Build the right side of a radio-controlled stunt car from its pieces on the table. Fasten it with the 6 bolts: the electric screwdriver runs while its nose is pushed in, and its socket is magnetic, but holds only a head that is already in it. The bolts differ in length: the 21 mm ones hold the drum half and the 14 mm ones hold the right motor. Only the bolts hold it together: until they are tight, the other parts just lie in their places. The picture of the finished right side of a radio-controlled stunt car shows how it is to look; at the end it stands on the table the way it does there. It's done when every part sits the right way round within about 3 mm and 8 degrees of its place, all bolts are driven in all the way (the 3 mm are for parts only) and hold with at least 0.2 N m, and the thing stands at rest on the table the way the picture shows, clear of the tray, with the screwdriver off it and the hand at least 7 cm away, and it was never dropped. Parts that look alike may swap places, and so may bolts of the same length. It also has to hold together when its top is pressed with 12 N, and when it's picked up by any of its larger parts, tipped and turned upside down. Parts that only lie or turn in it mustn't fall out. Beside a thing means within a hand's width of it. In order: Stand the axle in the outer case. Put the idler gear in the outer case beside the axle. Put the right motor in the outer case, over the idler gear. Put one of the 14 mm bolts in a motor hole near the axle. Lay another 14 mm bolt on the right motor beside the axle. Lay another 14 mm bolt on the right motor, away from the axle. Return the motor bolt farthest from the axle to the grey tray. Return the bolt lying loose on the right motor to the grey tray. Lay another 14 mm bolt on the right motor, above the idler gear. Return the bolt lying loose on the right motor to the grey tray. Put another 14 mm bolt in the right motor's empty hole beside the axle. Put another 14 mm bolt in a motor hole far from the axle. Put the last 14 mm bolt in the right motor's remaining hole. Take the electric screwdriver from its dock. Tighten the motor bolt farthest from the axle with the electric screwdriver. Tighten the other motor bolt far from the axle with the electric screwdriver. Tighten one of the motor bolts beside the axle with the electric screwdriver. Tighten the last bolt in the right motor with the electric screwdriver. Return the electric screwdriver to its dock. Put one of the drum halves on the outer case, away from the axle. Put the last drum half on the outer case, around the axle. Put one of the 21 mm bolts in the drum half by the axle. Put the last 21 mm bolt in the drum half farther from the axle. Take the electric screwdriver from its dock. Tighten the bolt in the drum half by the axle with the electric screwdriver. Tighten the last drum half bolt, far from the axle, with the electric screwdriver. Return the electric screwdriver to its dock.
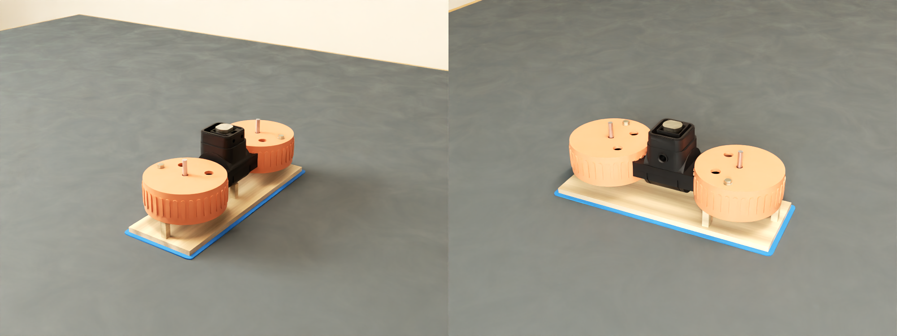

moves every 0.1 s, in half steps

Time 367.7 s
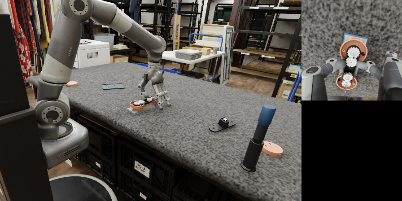C524 R503598481496600499579502438027t500473658i530605673m500523659r470595676e432492428

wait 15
Rm500501501
hold
hold
hold
hold
hold
hold
hold
hold
hold
Rm500501500
hold
hold
hold
hold
hold
hold
hold
hold
hold
hold
R500498500m500500501
R500496500500502500500t500504500i500516488m500498501r500529481
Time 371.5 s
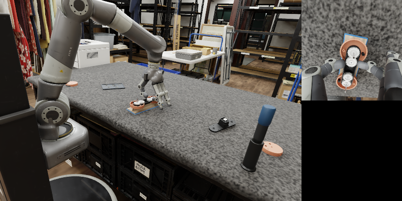C524 R503598481496600499579502438032t500471658i530606672m500525660r470596675e432492428

R500492500500504500500t500504499i500518486m500496499r500527483
R500490500501506498500t500508497i500511492m500489495r500514491
R498492499502512496500t500512495i500499500m500482491r500494504
R498498499500516496500t500513494i500492506m500482491r500492506
